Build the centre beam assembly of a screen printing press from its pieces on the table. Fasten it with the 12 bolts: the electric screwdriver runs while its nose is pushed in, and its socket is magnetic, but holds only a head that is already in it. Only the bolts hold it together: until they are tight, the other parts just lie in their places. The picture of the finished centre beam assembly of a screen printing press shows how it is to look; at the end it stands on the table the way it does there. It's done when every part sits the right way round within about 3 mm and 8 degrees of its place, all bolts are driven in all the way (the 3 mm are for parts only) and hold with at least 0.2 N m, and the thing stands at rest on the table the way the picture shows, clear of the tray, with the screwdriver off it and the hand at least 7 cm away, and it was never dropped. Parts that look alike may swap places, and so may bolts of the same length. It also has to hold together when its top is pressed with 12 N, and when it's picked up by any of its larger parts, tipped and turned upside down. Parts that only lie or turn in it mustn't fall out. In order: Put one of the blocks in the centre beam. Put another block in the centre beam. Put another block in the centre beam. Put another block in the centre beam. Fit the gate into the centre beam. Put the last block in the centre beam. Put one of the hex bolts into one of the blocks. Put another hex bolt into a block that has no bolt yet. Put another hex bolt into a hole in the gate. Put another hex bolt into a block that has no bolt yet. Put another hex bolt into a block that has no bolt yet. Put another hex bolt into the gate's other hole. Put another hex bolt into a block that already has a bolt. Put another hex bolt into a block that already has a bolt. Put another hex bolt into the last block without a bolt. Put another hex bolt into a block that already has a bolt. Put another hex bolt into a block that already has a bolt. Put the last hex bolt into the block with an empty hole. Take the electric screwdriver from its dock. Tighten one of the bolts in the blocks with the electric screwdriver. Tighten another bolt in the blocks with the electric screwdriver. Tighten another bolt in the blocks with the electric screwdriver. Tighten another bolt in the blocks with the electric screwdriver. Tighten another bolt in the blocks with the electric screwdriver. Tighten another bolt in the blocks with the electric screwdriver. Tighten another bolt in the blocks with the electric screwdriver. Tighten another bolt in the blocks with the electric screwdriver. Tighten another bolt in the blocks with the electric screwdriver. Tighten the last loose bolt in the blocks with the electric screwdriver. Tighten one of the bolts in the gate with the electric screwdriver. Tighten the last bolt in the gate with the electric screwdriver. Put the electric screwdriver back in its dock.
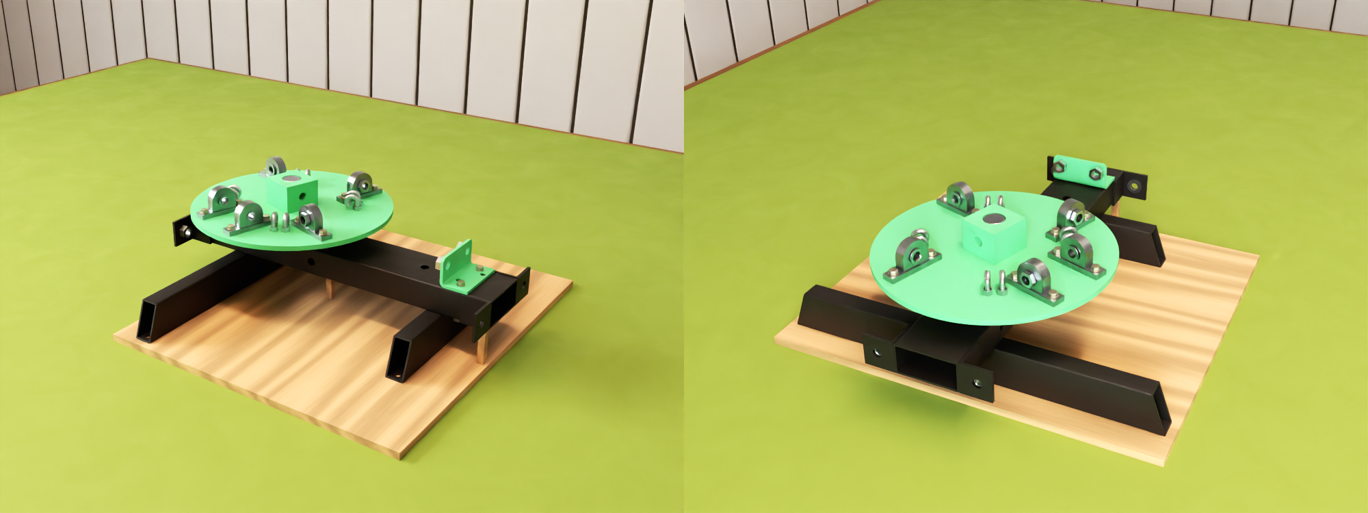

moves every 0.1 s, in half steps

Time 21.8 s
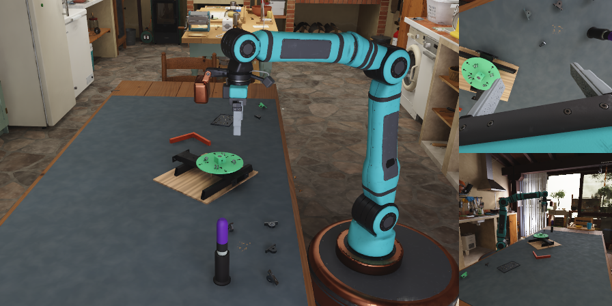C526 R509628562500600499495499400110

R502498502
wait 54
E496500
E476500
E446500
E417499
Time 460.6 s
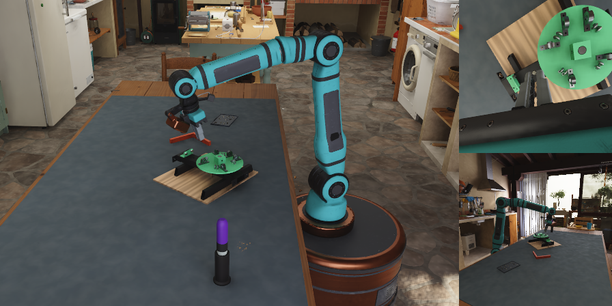C526 R475676645527594520559501419006

R493532384518504471500
R493540402515504476500
R498548433510504482500
R500548461504502491500
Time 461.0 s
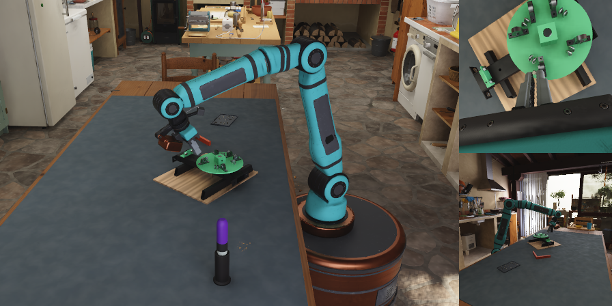C526 R473682628540587528557501418006

R503538485
R503524495
hold
R503506499
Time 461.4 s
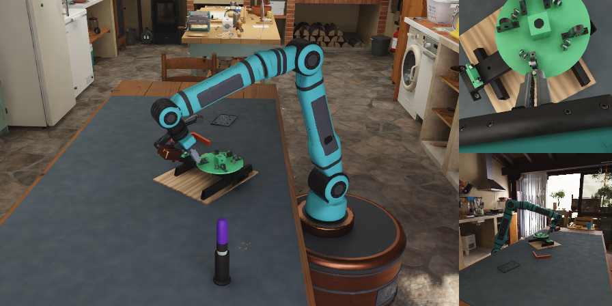C526 R473687626541586529557500418006

hold
hold
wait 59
R503498502
R503500502
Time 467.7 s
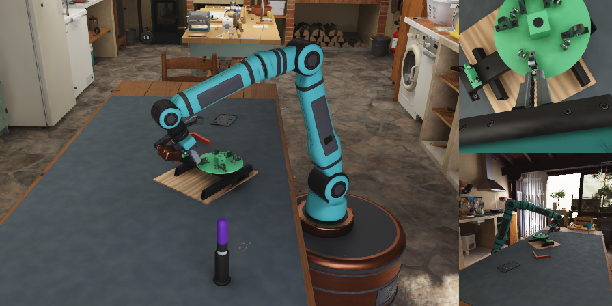C526 R474688625542586529557500418006

R503504502501502498500
R502504501
R502504501
R502502501
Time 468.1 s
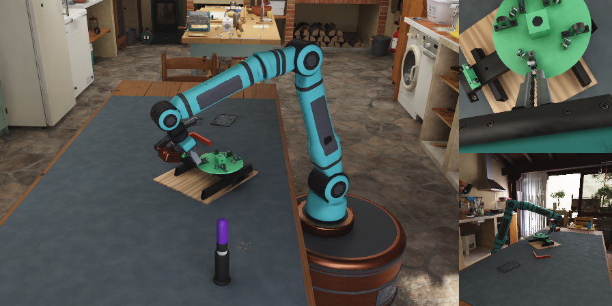C526 R474689625542586529556500417006

R503502502
hold
hold
R502498501
R502500501
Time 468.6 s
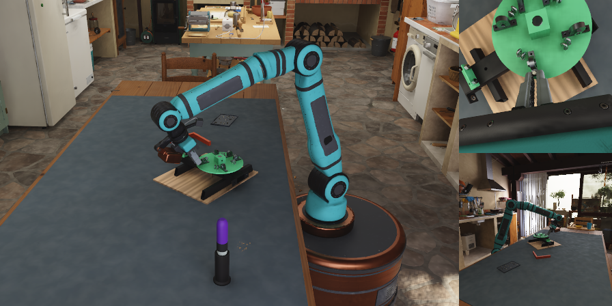C526 R474690626542586529556500417006

hold
R502500501
hold
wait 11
R502498501498500499514
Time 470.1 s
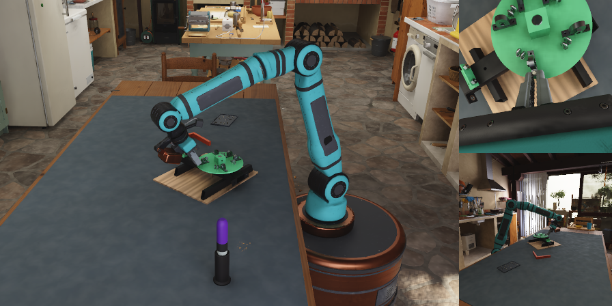C526 R474690625542586529556500417006

R502498501498500499504
hold
hold
hold
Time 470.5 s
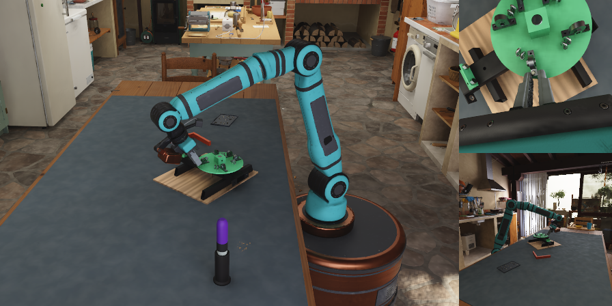C526 R474690625543586528556499417010

hold
hold
hold
hold
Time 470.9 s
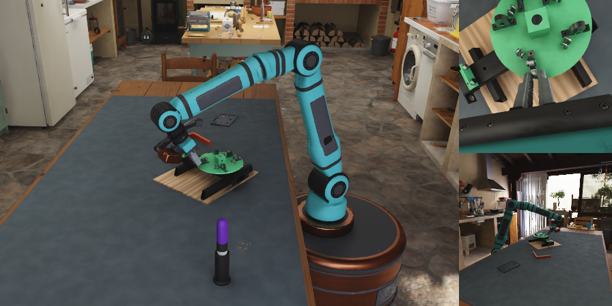C526 R474690625543586528556499417010

hold
hold
hold
hold
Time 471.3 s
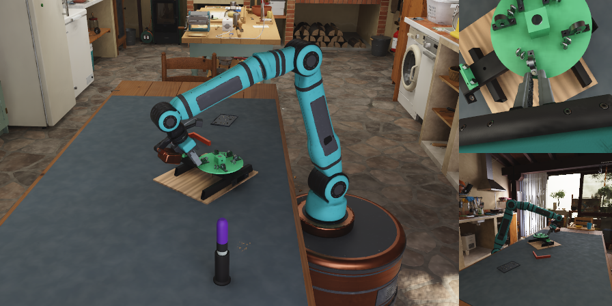C526 R474690625543586528556499417010

hold
hold
hold
hold
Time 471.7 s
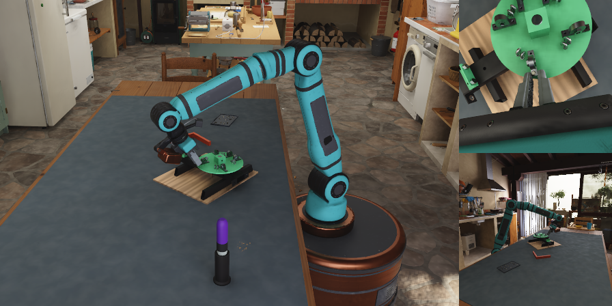C526 R474690625543586528556499417010

hold
hold
hold
hold
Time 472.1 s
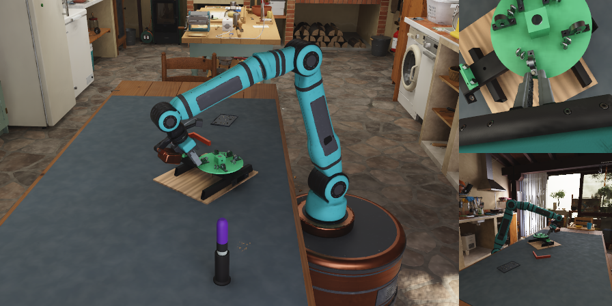C526 R474690625543586528556499417010

hold
hold
hold
hold
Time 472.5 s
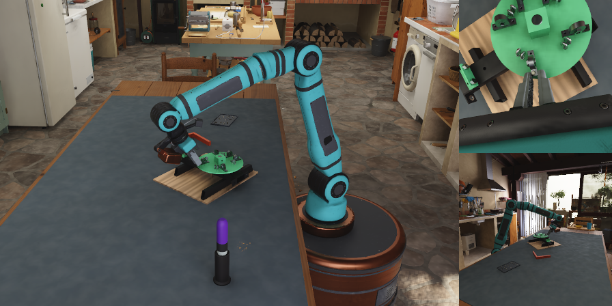C526 R474690625543586528556499417010

hold
hold
hold
hold
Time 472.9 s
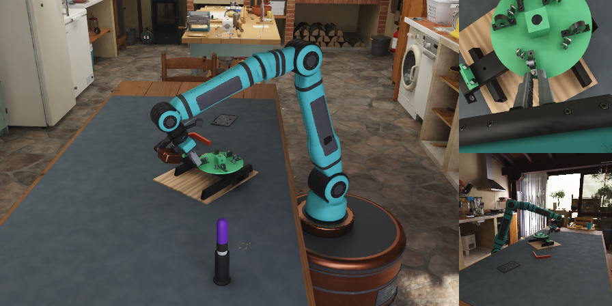C526 R474690625543586528556499417010

hold
hold
hold
hold
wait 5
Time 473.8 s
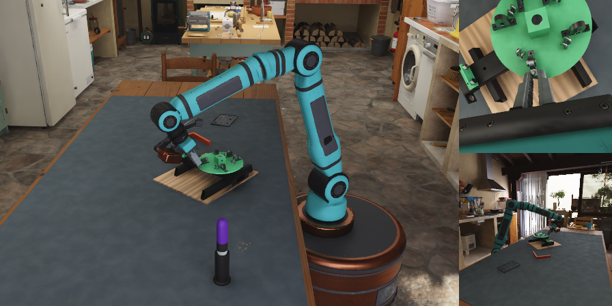C526 R474690625543586528556499417010

hold
hold
hold
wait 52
R503490502
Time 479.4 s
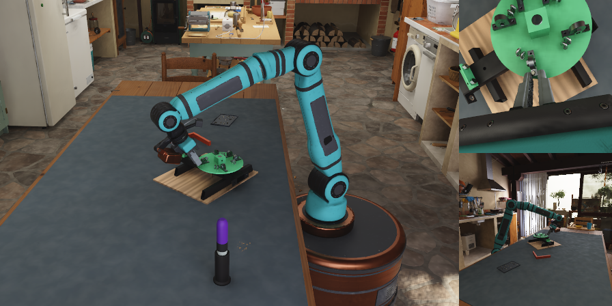C526 R474690625543586528556499417010

R502474504
R504466519497500505500
R505472549492500512500
R509486580487500520504
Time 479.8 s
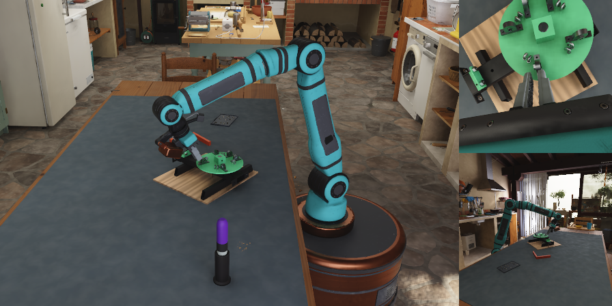C526 R474686630540588526556499417010

R511496606482500527500
R510500618480500530507
R509502624481500533500
R508502628481500533505
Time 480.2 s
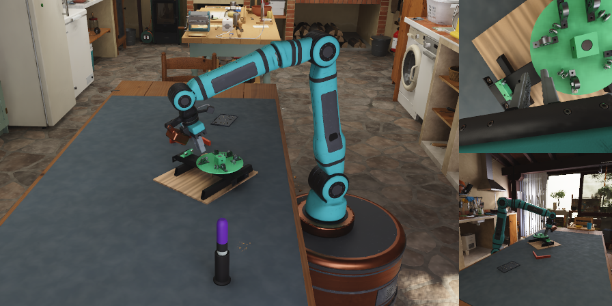C526 R475687648525595516556499417023

R508504633481500533500
R509506634482498531500
R510508632482498531500
R511508630483498529500
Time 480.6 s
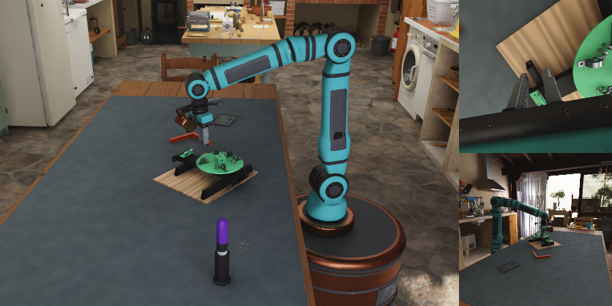C526 R476688670508600505556499417023

R511508633481500528500
R511508633481500528505
R511508633483500529500
R510510632484500528500
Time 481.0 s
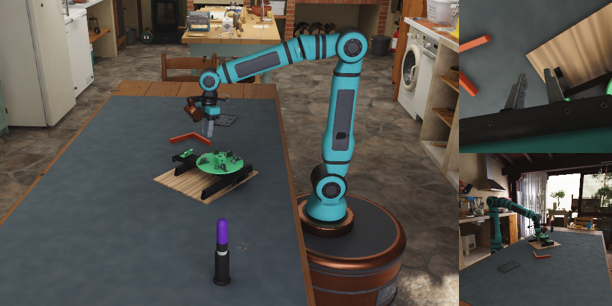C526 R478689688495600495556499417028

R509512632484500528497
R508514631484500528500
R508514631484500528500
R508514631484500528500
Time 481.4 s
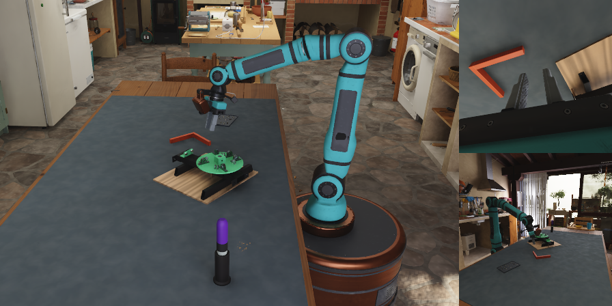C526 R479692712478596484557499418025

R506512633484502528500
R508512634484502528500
R509514632484500528500
R510516632484500528500
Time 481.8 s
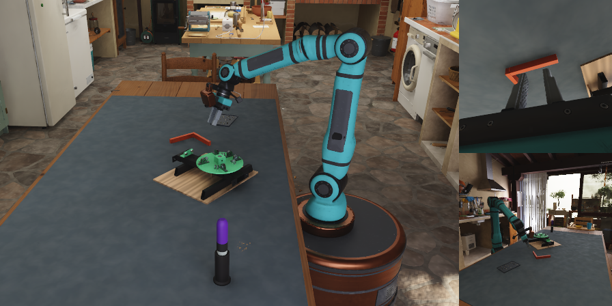C526 R480694734464590474556499417025

R509518629484500528500
R510518628483500529500
R508520627481500528500
R508520627480500530500
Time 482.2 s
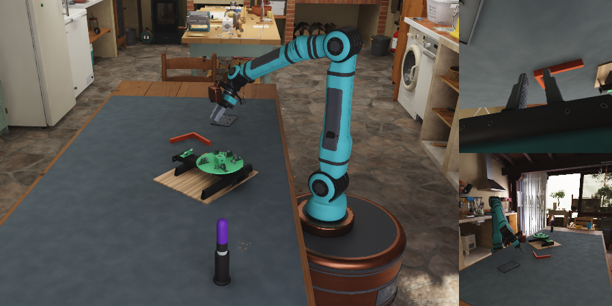C526 R482697755450580465557499418025

R508522627480502530500
R507522621481502531500
R508522609482502529500
R504524590486500524500
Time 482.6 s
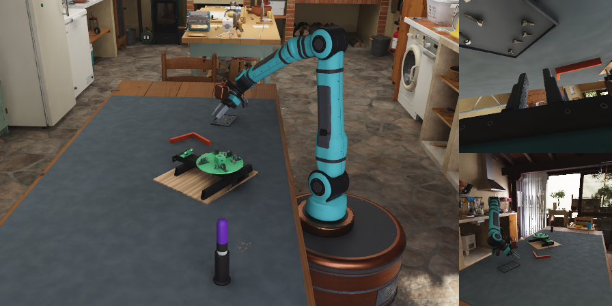C526 R483701774438566458556500417025

R502528564489500517500
R500526539
R499518519
hold
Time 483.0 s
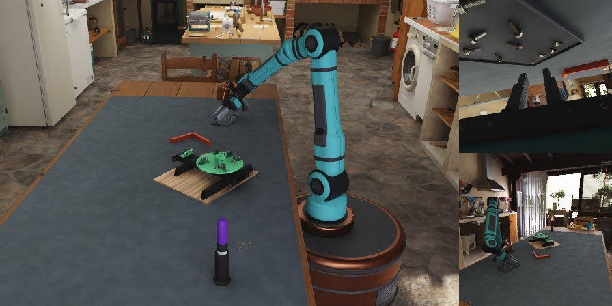C526 R483706781435561455556499417025

R502500501
hold
hold
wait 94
R501502498502500501487
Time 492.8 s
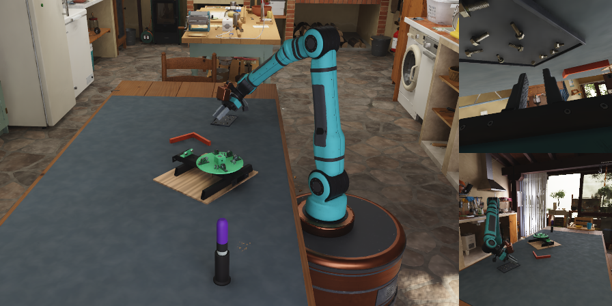C526 R483706781435561455556499417025

R499508497
R498514496
R499514494
R499514494
